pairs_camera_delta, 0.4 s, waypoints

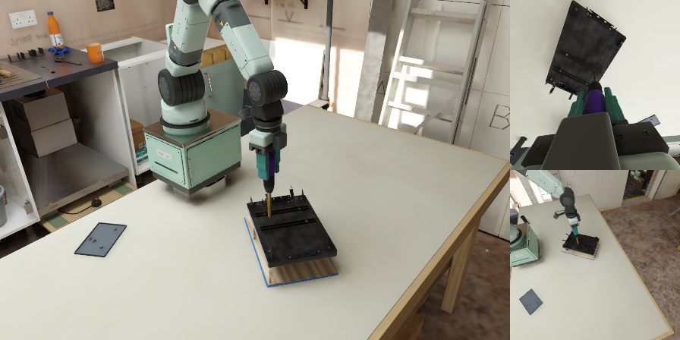R 35 2 1152, 3 86 50, -61 41 -67, 35. Camera 838, -3 -87 -50

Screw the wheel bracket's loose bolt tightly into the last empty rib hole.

position x=+0 y=+2 z=+1 rotation rx=+0.0 ry=-0.1 rz=+0.2 grip=-10
